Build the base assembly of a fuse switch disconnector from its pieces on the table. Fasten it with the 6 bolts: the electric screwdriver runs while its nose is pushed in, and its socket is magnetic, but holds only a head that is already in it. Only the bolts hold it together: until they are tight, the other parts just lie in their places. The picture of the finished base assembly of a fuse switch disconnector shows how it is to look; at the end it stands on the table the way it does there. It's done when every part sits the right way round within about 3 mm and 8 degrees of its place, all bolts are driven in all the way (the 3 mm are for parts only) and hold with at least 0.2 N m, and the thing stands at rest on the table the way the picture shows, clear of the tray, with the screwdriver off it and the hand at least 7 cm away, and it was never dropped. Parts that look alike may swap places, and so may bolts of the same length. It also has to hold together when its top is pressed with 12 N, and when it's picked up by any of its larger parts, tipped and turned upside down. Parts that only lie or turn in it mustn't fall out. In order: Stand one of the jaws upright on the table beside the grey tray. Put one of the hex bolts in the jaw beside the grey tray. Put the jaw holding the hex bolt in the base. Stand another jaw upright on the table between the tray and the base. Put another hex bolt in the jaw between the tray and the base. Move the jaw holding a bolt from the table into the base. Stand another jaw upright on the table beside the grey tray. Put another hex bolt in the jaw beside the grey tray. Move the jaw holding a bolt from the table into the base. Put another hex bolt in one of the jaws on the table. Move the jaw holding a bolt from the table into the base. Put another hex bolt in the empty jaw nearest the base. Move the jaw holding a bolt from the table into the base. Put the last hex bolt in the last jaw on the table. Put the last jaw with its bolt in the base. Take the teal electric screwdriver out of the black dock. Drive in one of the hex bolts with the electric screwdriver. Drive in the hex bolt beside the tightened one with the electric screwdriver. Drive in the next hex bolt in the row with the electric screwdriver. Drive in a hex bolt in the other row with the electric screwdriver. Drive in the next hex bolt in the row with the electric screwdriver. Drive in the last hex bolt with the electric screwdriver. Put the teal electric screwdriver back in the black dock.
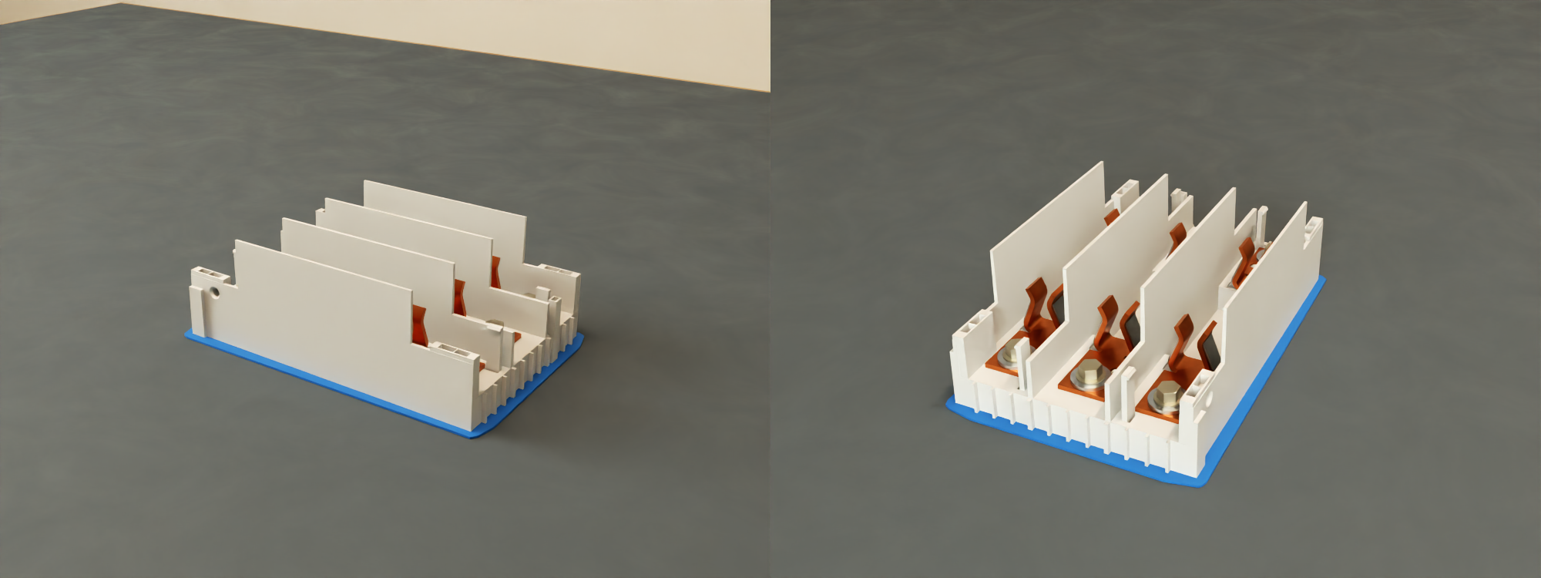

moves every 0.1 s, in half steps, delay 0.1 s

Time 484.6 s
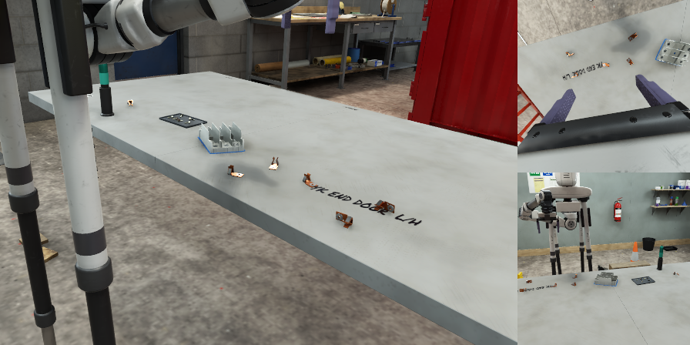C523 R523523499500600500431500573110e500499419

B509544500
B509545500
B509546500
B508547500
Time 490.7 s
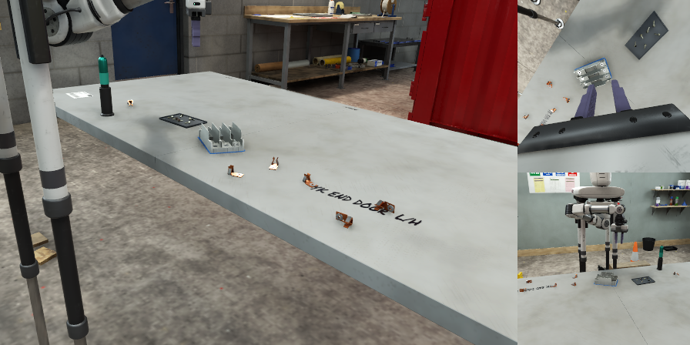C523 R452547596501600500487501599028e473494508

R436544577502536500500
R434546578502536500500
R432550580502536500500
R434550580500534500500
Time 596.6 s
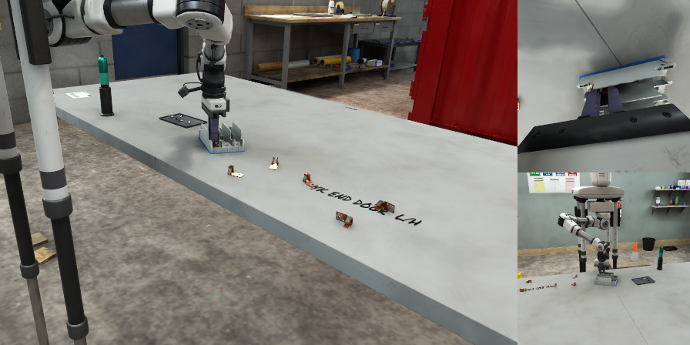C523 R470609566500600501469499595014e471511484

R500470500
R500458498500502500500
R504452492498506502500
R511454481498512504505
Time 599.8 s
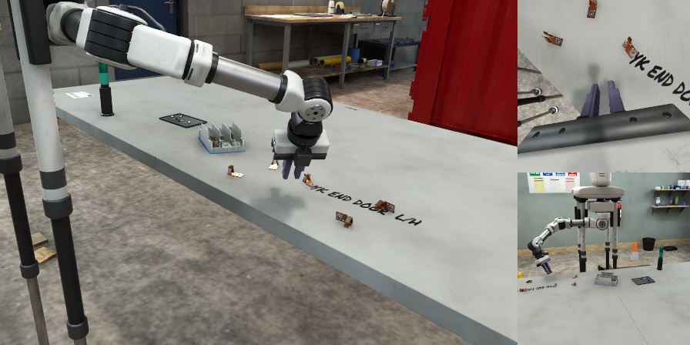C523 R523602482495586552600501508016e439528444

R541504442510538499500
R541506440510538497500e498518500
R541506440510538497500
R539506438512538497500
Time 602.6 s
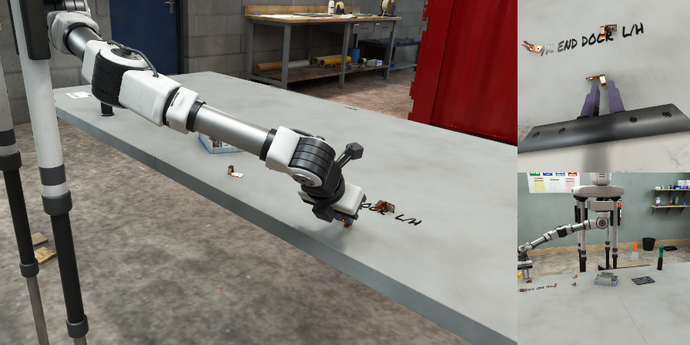C523 R547609450543572555579499439016e440542447

R511518515
R511516515
R509514514
R506510508
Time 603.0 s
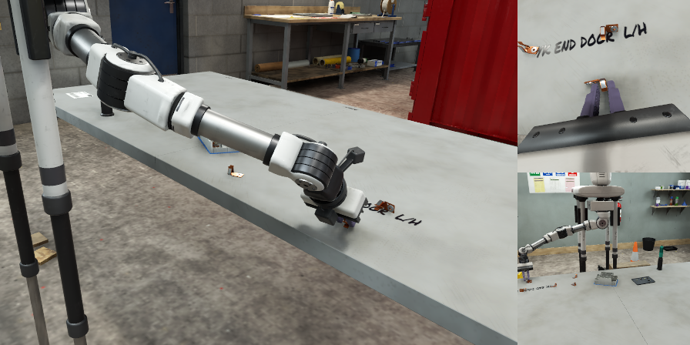C523 R549612453543571555579499439016e442545450

hold
hold
R500500500500500498484
hold
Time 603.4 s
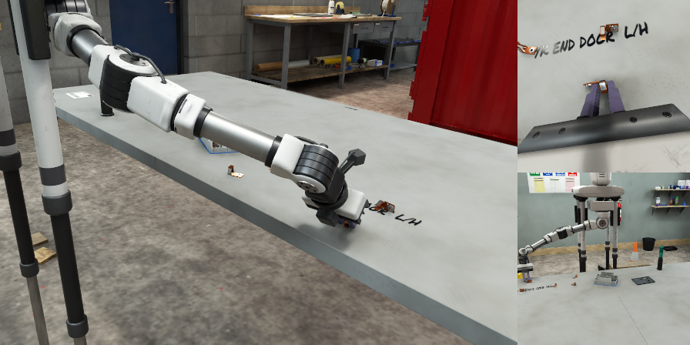C523 R549613453543571555579499439016e442545450

R500500500500500500500
hold
hold
hold
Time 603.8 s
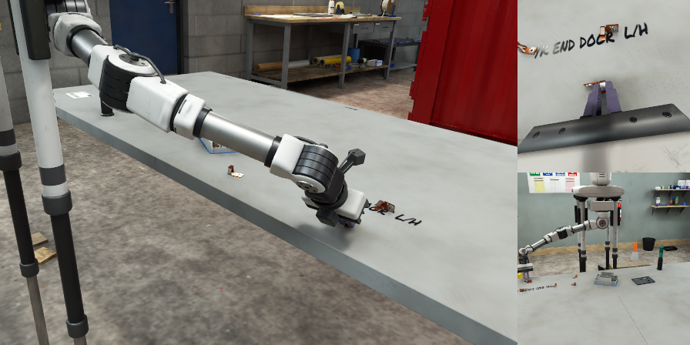C523 R549613453543571555579499439009e442545450

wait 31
R500494500
R498482502
R493460510498502502500
R485440519494504504500
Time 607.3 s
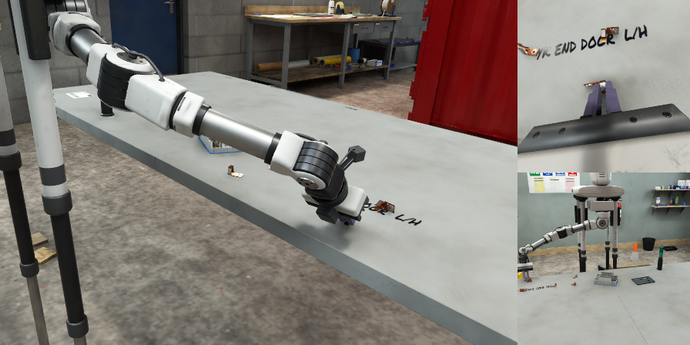C523 R549609454543572555579499439009e440542448

R480418533492504508500
R474410545493504510500
R469422560491506511500
R466442570487508513500
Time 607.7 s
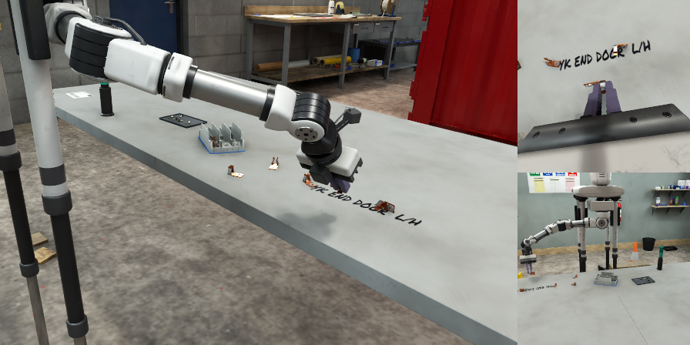C523 R544593463541578548577499436009e432526440

R460472584483510517500e494394502
R457494592481510519500
R453504595481512519500
R451504595481512519500
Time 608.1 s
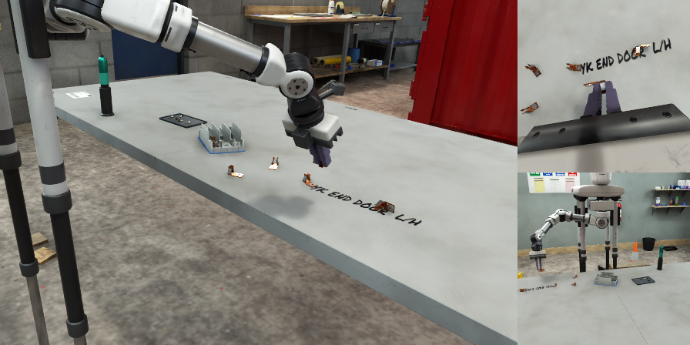C523 R535590481534588534572500430009e433504443

R449500593481512521500e530420546
R447498593483512521500e530450540
R449498595483512521500e532478532
R451498599483512523500e540498530
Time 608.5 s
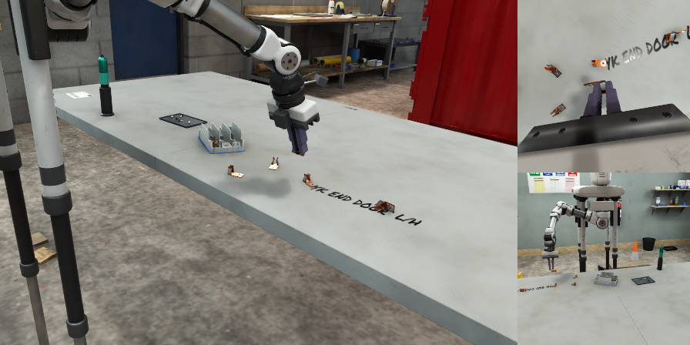C523 R524590500523595520565500424009e439492451

R451502601481512523500e548518530
R451504601481512523500e554528533
R453504601483514523500
R455502601485514523500
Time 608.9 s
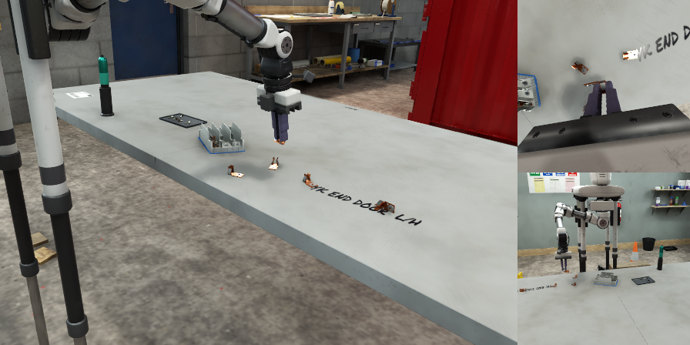C523 R514590521509599506558500419009e450495459

R455500602485512523500e564500577
R451498601485512525500e562526569
R451498597485512525500
R453500595485512525500e556524579
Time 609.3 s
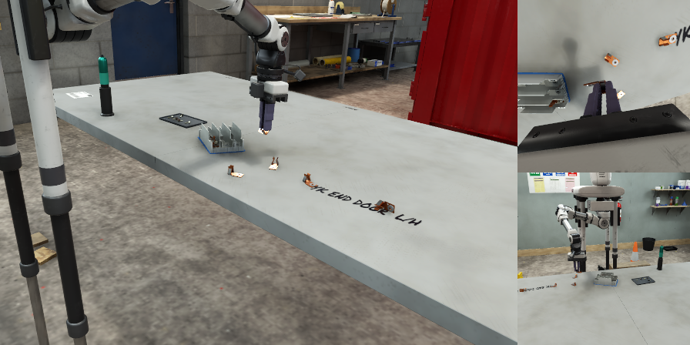C523 R504590541492600495551500414009e463498474

R451502599485512525500
R449502601487512527500
R445498601487512527500
R443494599487512527500
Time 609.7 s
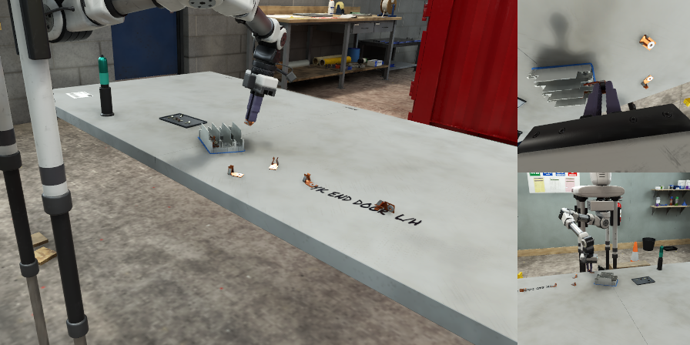C523 R494590562473596487543500410009e473502493

R445494601489514527500
R449496603489514527500
R449500603489512527500
R447502605491512526500
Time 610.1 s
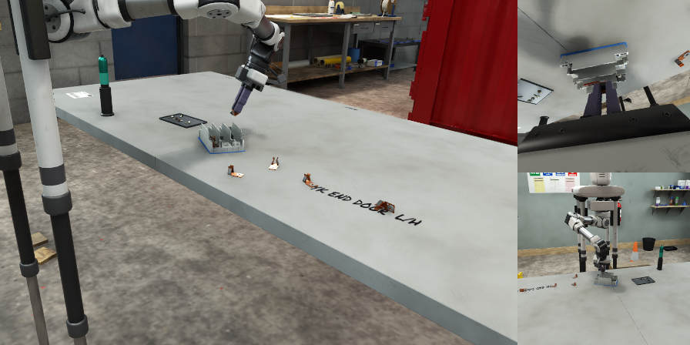C523 R483589583455587483535499406009e478509513

R449510601491512526500
R451520593493512524500
R458542578495510522500
R467562566495510518500
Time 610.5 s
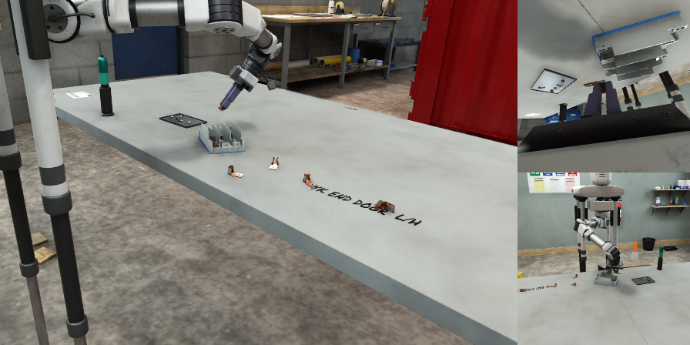C523 R473593602439577482527500404009e478520532

R475576551497508514500
R480576541499504510500
R487558525500502506500
R495536512500502502500
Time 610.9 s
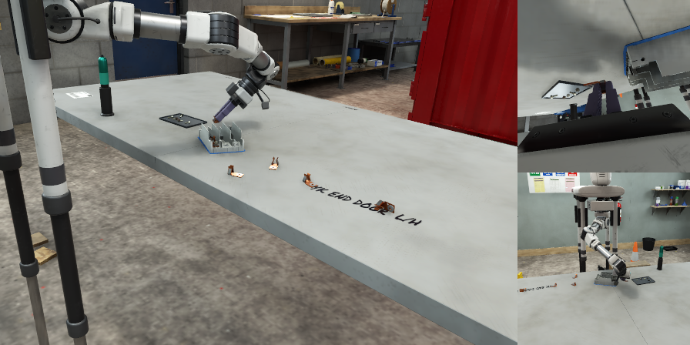C523 R469608610431571483524500403009e476533543

R500516504
hold
hold
R500500500
hold
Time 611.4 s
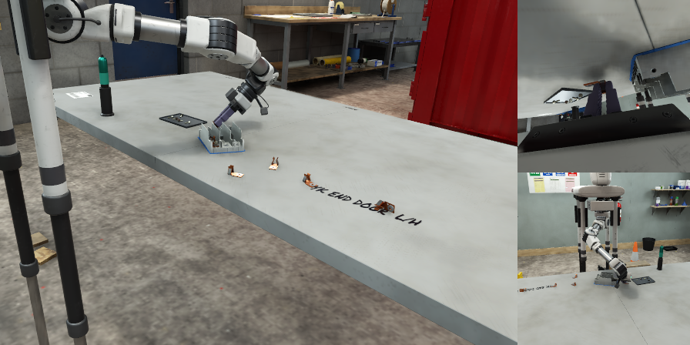C523 R469610611432571484523500403009e475534543

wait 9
R500502498498500500500
R500506498
R502510498498500500500
R502510498498500500500
R500508498
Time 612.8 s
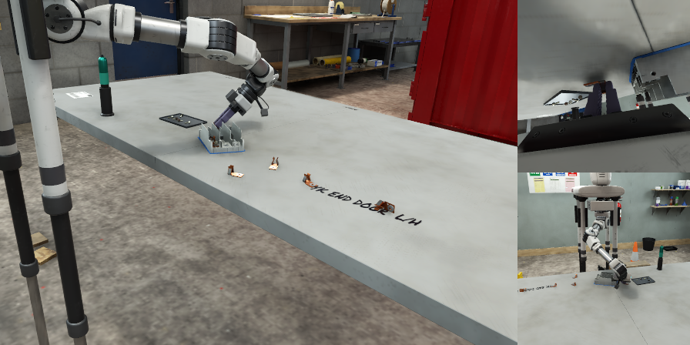C523 R469611610431571483523499403009e475535544

R500506498498500500514
R500504498498500500508
hold
hold
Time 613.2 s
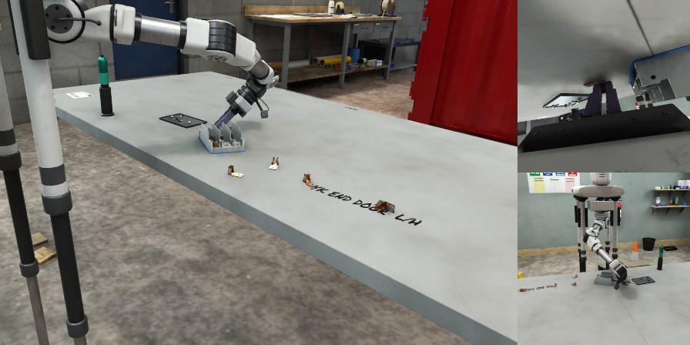C523 R469612610431570482523497403009e475536545

hold
hold
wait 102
R502494502
R506484502
